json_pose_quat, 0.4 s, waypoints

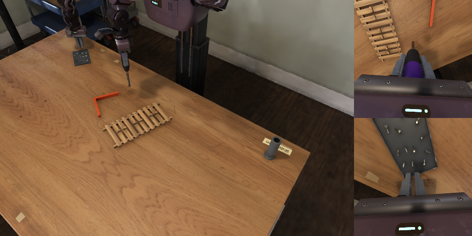R 234 -588 52, -5 -5 -100, 65 -76 0, 7. L 368 -35 263, 0 -1 -100, -57 -82 1, 31. Base. Camera 994 727 964, -53 -40 -75, -61 79 1
{"right": {"position": [0.234, -0.588, 0.052], "rotation": [0.014, 0.937, 0.348, -0.033], "gripper": 0.007}, "left": {"position": [0.368, -0.035, 0.263], "rotation": [0.003, 0.955, -0.296, 0.001], "gripper": 0.031}, "base": [0.000, 0.000, 0.000]}

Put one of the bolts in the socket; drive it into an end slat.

{"right": {"position": [0.234, -0.588, 0.048], "rotation": [0.013, 0.937, 0.348, -0.032], "gripper": 0.009}, "left": {"position": [0.368, -0.035, 0.264], "gripper": 0.000}}
